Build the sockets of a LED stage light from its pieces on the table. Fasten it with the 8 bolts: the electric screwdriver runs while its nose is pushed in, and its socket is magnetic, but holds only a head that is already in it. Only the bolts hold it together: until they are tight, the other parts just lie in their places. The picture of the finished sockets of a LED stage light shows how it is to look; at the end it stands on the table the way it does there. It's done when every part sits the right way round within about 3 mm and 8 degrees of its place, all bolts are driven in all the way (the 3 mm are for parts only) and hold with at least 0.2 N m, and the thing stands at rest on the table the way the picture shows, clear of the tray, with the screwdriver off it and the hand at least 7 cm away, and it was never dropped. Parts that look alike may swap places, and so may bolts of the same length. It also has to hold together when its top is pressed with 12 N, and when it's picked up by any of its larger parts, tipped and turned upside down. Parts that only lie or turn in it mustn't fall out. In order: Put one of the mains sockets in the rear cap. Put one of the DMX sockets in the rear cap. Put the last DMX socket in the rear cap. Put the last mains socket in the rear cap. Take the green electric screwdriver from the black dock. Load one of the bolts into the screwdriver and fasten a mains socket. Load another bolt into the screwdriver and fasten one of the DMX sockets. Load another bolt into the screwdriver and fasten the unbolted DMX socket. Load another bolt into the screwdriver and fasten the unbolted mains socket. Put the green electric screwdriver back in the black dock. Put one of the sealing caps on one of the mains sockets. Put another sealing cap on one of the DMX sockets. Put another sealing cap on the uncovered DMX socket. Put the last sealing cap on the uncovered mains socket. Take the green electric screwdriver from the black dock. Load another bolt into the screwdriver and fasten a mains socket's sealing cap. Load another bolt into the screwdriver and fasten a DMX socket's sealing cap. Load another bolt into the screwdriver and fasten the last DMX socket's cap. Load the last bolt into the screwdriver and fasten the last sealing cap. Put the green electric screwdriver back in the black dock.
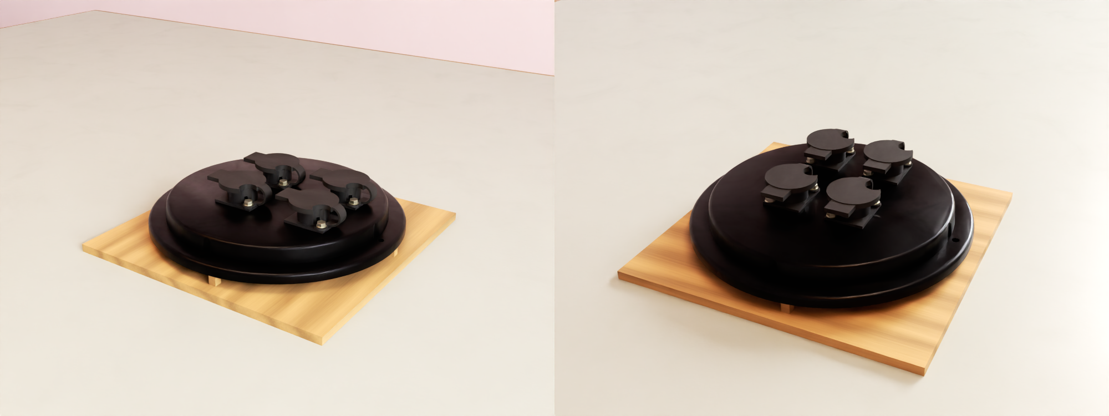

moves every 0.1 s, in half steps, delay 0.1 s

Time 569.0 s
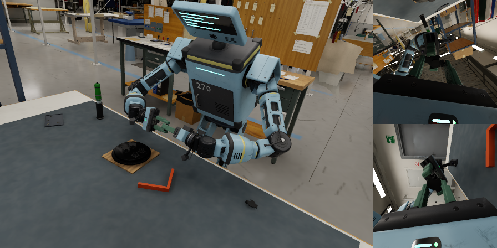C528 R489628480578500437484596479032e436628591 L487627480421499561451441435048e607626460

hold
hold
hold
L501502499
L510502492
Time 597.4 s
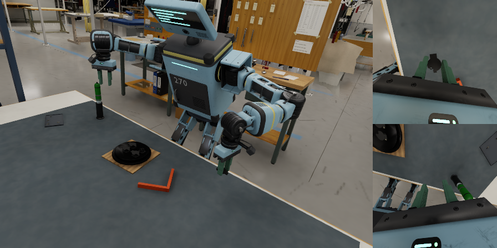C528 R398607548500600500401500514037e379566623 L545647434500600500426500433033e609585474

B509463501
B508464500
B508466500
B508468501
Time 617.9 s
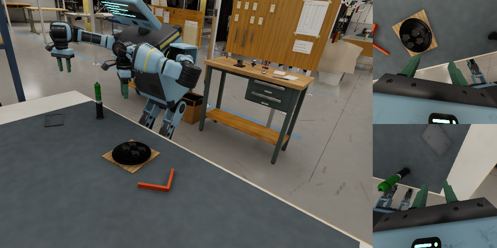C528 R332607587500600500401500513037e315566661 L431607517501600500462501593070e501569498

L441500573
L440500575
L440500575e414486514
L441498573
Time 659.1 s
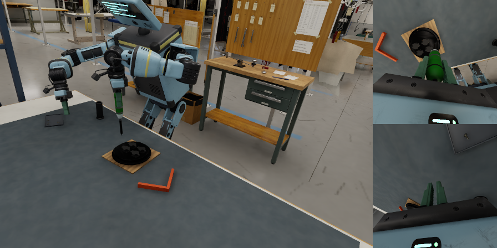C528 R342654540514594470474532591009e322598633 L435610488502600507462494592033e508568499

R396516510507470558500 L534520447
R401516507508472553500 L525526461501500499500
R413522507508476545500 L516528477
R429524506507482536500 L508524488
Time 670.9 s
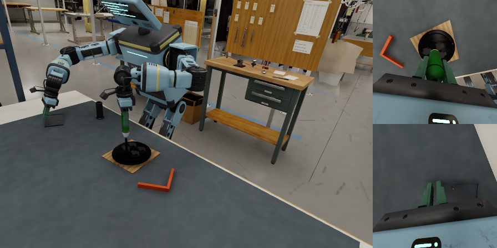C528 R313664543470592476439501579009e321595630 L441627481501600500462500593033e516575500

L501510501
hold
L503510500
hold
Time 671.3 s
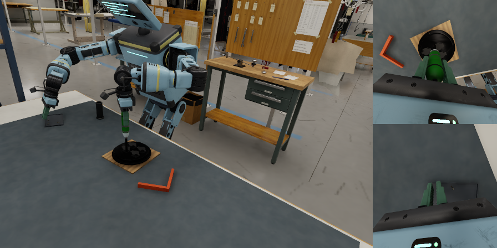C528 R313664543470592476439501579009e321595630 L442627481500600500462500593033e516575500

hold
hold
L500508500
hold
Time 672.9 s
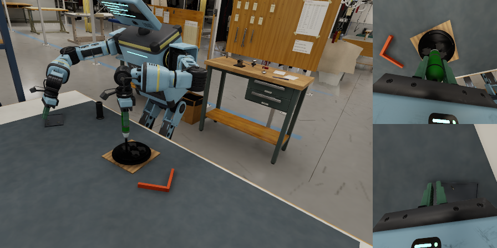C528 R313664543470592476439501579009e321595630 L442627481501600500462500593033e516575500

hold
hold
hold
hold
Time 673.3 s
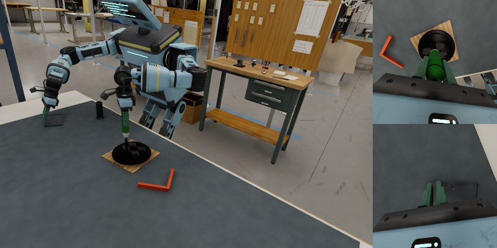C528 R313664543470592476439501579009e321595630 L441627481501600500462500593033e516575500

L500506500
L500500500
L500504500
L500512500
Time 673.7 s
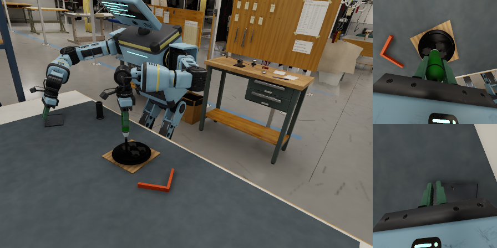C528 R313664543470592476439501579009e321595630 L441627481501600500462500593033e516575500

L501514499
hold
hold
hold
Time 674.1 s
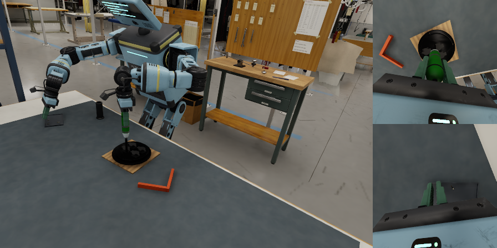C528 R313664543470592476439501579009e321595630 L441627481501600501462500593033e516575500

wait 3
L500508500
L500504500500496500500
L500500500500492500500
L500498500500494500500
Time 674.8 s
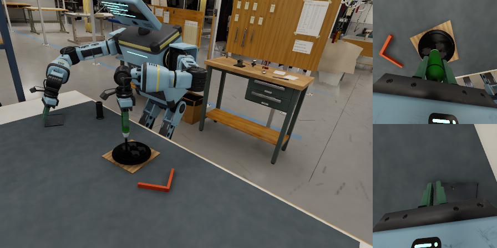C528 R313664543470592476439501579009e321595630 L441627481501600501459500591033e516575500

L501496499500496500500
L501494499500496500500
L501492499
L500492500
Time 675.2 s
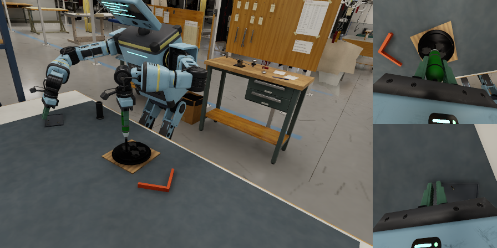C528 R313664543470592476439501579009e321595630 L442626480500600501457499590033e516575500

hold
hold
hold
hold
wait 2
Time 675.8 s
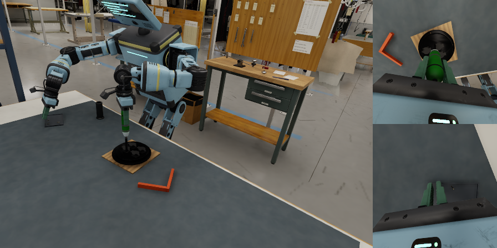C528 R313664543470592476439501579009e321595630 L442626480501600501457500590033e516574500

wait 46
R500502500500500500503 L500492500
R501508501 L499484501
R501516501 L497472506
R500524503 L493460510e494478500
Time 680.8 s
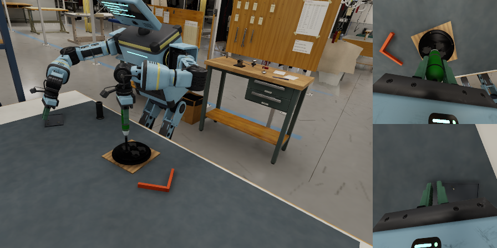C528 R313666543470592476439501579012e322596630 L441623481501600501457500590033e516573500

R500528503 L485454522
R499528501 L476454535
R499526501 L467462548
R500518500 L459466560500502500500
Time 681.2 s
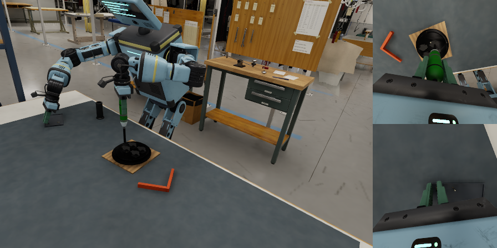C528 R313672543470592477439500579012e323598630 L436613488501600500457500590033e512569499

R501514501 L452474567500504500500
R500508500 L449476573e452480497
R500504500 L450480576500502500500
L453484579
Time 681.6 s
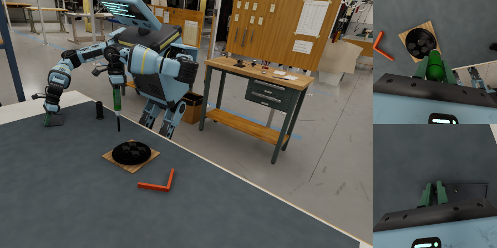C528 R313674543470592476439500579012e323600630 L426609504501600500459500591033e501566499

L451482577500504500500
L447482576
L448482572e437480510
L453488566501502501500
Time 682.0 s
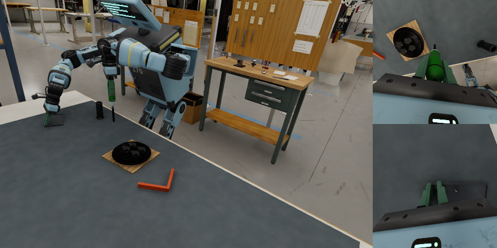C528 R313674543470592476439500579012e323600630 L415605521501600500461501592033e487562500

L461496554
L472504539501502499500
L481500526
L491502513
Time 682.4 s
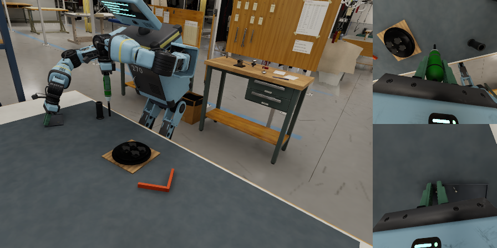C528 R313674543470592476439500579012e323600630 L408605530501600500462500592033e478561502

L496502504
hold
hold
hold
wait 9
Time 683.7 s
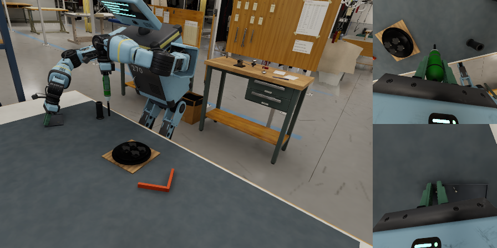C528 R314674543470592476439500579012e323600630 L408606531501600500462500592033e478562502

hold
hold
hold
R501500501
hold
R501502501
hold
R501504501
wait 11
R501502501500500500488
hold
hold
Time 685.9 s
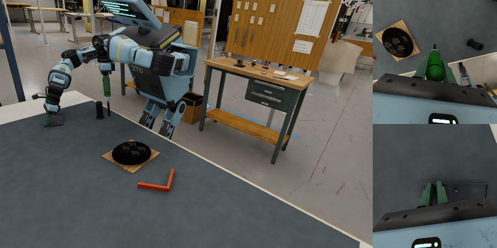C528 R314674544469592476439500580002e323600630 L408606531501600500462500593033e478562502

R499502499
hold
R499496499
R500490500
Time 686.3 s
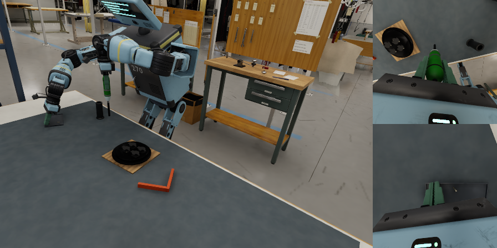C528 R314674543470592476439500579001e323600630 L408606531501600500462500592033e478562502

R507480498498502496500
R518474495498506490500
R536472493496510483500
R558472490495514473500
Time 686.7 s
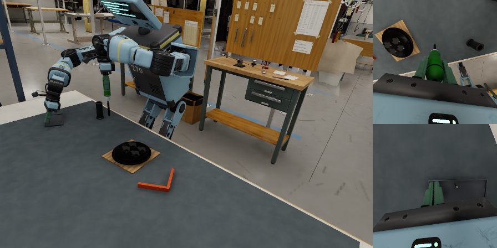C528 R318668542475594476443506582001e323598630 L408606531501600500462500592033e478562502

R577476489493520464500e497498500
R594480489492524458500 Le503494500
R603484491495526452500
R607488492496528451500
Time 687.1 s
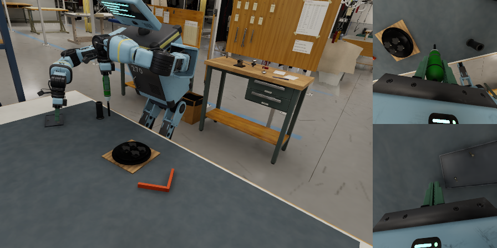C528 R338664540501596473463525590001e323599630 L408605531501600500462500592033e478561502

R609490491498528449500
R607484490501528449500
R606484491505526447500e511524494
R606484494506526449500
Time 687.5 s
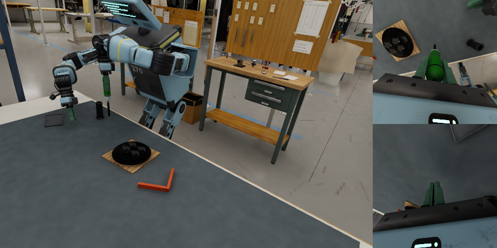C528 R362661538531590471495532594001e325605629 L408606531501600500462500592033e478561502

R603482491509526449500
R601478490512524449500
R600478488512522449500
R601478487513520450500
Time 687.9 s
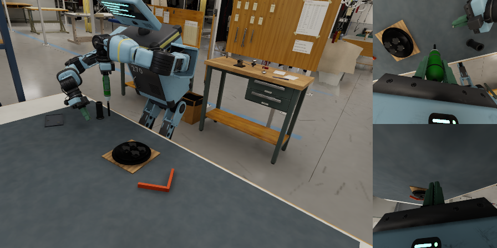C528 R384656536558575469524520595001e330613627 L408606531501600500462500592033e478561502

R594480486514516456500e529530480
R583480484511512464500
R566486484509508476500
R550494489508506483500
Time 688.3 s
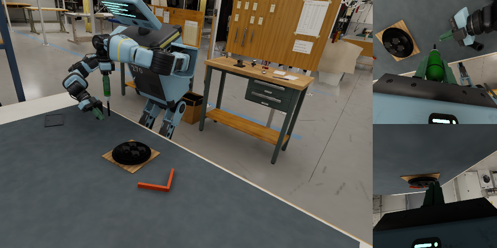C528 R403652533574560469537503593001e336619623 L408606531501600500462500592033e478561502

R534498493504504490500
R518502498
R507500498
hold
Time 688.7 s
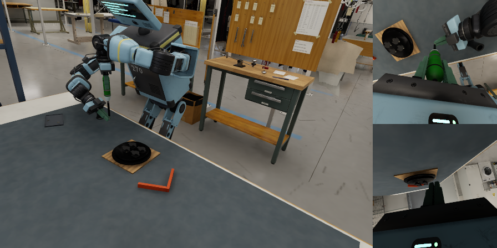C528 R408652532576557469539500592001e338621621 L408606531501600500462500592033e478561502

hold
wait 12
R501496501
R501494501
R500492500
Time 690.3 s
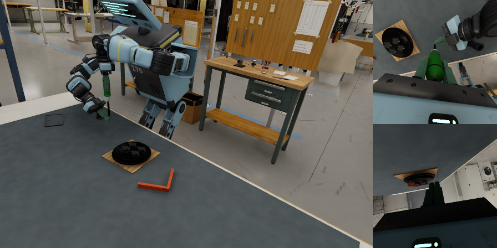C528 R408651532576557469538500592001e338621621 L408606531501600500462500592033e478561502

R499494499
R500494500
R500494500
R500492500
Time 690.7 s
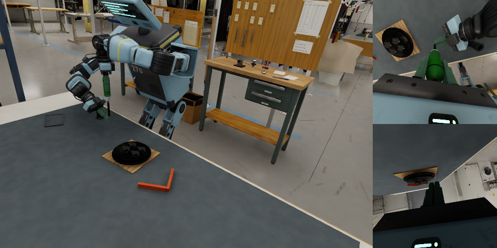C528 R408650531576557469538500592001e338620621 L408606531501600500462500592033e478561502

R500492500
R500492500
R500492500
R500498500500500500500 L500498500
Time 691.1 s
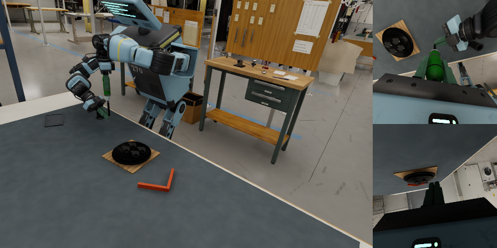C528 R408649532576557469538500592001e338620621 L408605531501600500462500592033e478561502

R500500500
hold
hold
hold
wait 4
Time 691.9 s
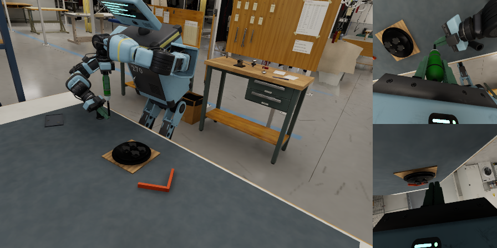C528 R408649531576557469539500592001e338620621 L408605531501600501462500592033e478561502

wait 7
L500498500500502500500
R499498501 L499498499500518500500
L500498497500534500500
R500498500 L501500499497542500500
L504500498497542500500
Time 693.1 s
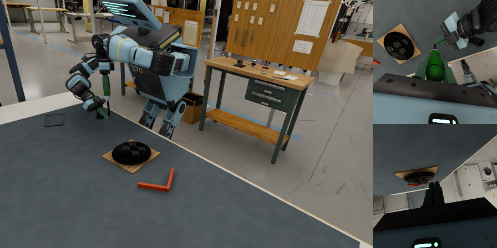C528 R407649532576558469539500592001e337619621 L407605531501600501479499598033e478562502

L504498501497542500500
L503500506497542500500
L500500506497542497500
L497500506497542497500e492496503
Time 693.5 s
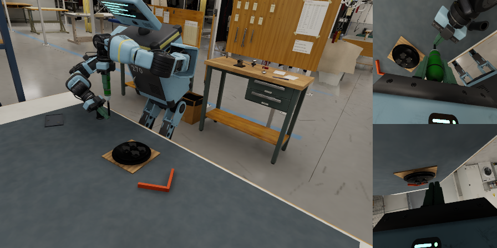C528 R408649532576558469538499592001e338619621 L408605531500600500511500599033e477563502

L496498504499542499500
R500496500 L496498502500542500500
L497500497501540499500
L498498496500540500500
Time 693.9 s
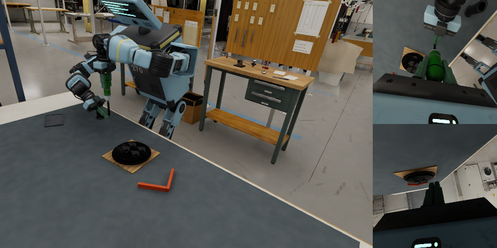C528 R407649532576557469539500592002e338619621 L407605532502600499542500591033e476564502

R501500501 L503498500499542501500
L506498503499540501500
L504498501499524501500
hold
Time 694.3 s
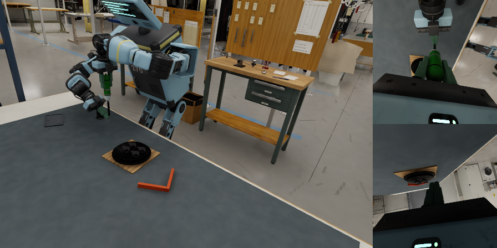C528 R408649532576558469539500592001e338619621 L408605532501600500567500574033e477565502

hold
hold
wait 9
L500498500499498499500
R500498500 L499498499499480499500
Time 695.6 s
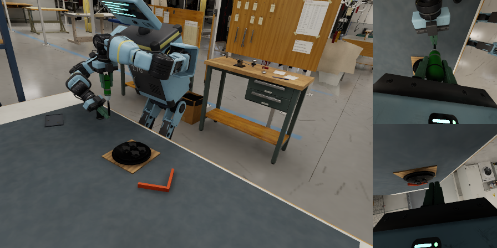C528 R408649532576557469539500592001e338619621 L408605532501600500568500574033e477565502

R500496500 L499498499500456500500e501488501
L499498499500444500500
L500498500499442501500
L499500499497442500500
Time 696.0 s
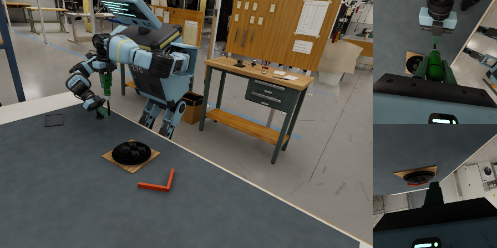C528 R408648532575558469539500592000e338619621 L407605531501600500540500592032e477563502

R499498499 L497500497500442500500
L500500497500440500500e503490500
L501500499499440501500
R499496501 L501498499500442500500
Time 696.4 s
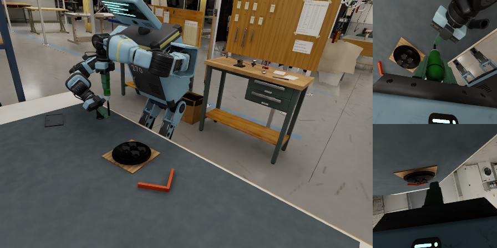C528 R407649531576558469539499592000e337620620 L407605531501600500495500600033e477562502

L500496497500444500500
L500502500500462500500
hold
L500500500500498500500
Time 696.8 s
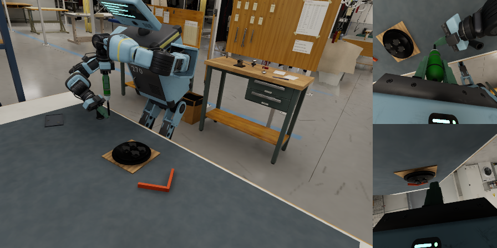C528 R407648531576558469539500592000e337619620 L407605531501600500462500593033e478561502

hold
hold
hold
hold
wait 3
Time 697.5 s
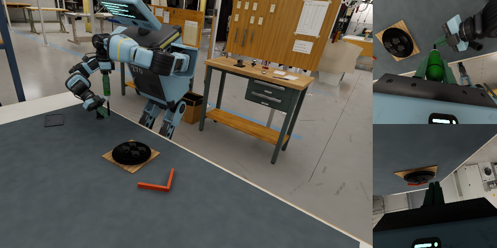C528 R407648532575558469539500592001e337619620 L407605531501600500462500593033e478561502

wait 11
R500500500500500500514
hold
hold
hold
hold
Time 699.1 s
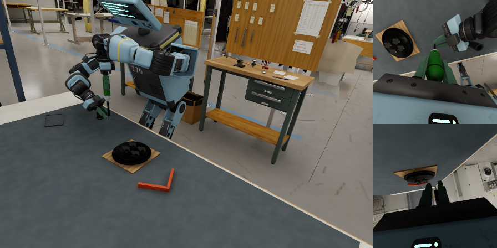C528 R407648531575558469539500592015e337619620 L407605531501600500462500593033e478561502

R496500502
R490496505500500500496
R479488511 L500496500
R465482514497498503500 L503496500
R446482518493494510500 L510496492501500499500
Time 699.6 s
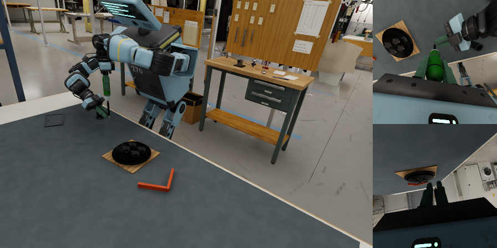C528 R404646533575558469538500592011e335618623 L407605531501600500462500593033e478561502

R430484523489490517500 L519496482
R417494522484482526500 L531500466
R408504521480476536500e471460525 L542504454503500500500e553504489
R400516517476470544500 L551510441504500498500
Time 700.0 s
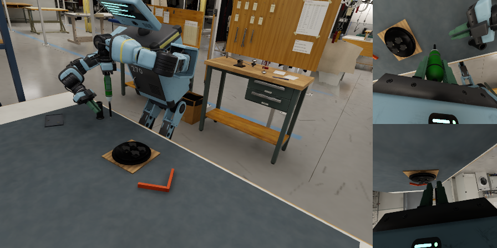C528 R387644538568566470527515595011e328611629 L413605525501600501462499593033e486562500

R397522515475466548500 L559512432504500498500
R397528517480462549500 L566516428
R395524520482460549500 L567512426503500500500
R395522523484458547500 L566512428504500498500e571512502
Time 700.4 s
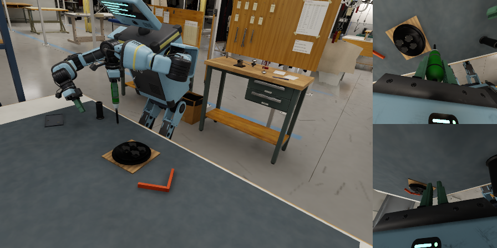C528 R364649542549583473492535593011e324605633 L426608510502600504462497593033e503567499

R392522523487456547500 L563514431504500498500
R392522520491454546500 L559518432
R392522520495454547500 L555522434504500498500
R393518519496452545500e486474506 L547522446
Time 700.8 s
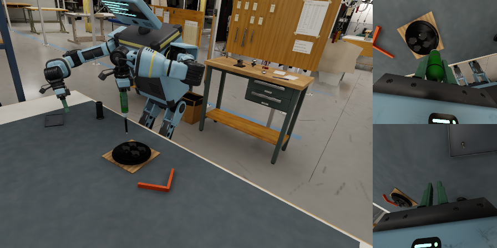C528 R341654546526594478449533579011e322600636 L440612495502600507462494592033e515570500

R395520520499452545500 L536524460e529506504
R406524520502456540500 L523526475
R420524516503462535500 L512522487500500500500
R437524513504470528500 L505520494
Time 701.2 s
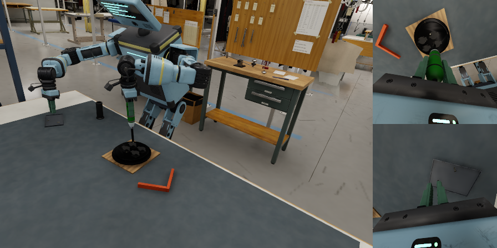C528 R319659551502598482418512556011e320597638 L447618487503600509462493592033e520572501

R457524509505480518500 L503514497
R473522505502488510500
R489518503
R497510503
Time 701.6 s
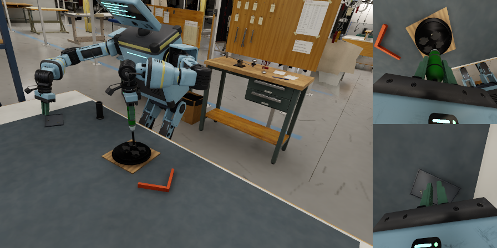C528 R310664552493598484410500544011e320598638 L447621486503600509462493592033e520573501

hold
R500502500
hold
hold
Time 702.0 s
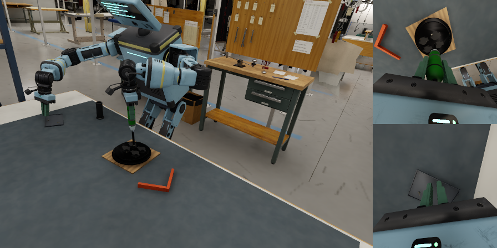C528 R310665553492598484410500544011e320599637 L447621486503600509462493592033e520573501

hold
hold
hold
hold
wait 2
